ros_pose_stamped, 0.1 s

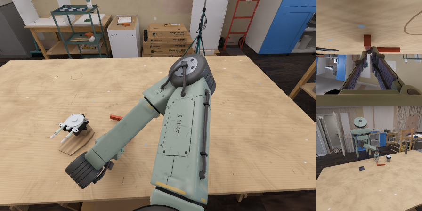R 634 114 39, 84 -27 -47, 31 95 0, 11. Base. Camera 239 -3 556, 73 -3 -68, -4 -100 0
pose: {position: {x: 0.6344, y: 0.1144, z: 0.0390}, orientation: {x: 0.134, y: 0.848, z: -0.082, w: 0.507}}
gripper: {position: 0.0107}
base: {forward: 0.0000, left: 0.0000, turn_left: 0.000}

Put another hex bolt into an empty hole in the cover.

pose: {position: {x: 0.6344, y: 0.1144, z: 0.0400}, orientation: {x: 0.134, y: 0.849, z: -0.082, w: 0.505}}
gripper: {position: 0.0000}
base: {forward: 0.0000, left: 0.0001, turn_left: 0.000}
